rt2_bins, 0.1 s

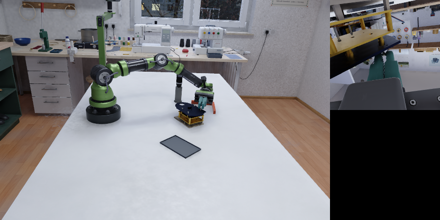R 481 -45 91, -32 -94 -9, 95 -32 -1, 6. Camera 222 -1189 571, 7 91 -41, 100 -5 4

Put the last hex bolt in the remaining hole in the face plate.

0 128 128 129 128 128 128 255
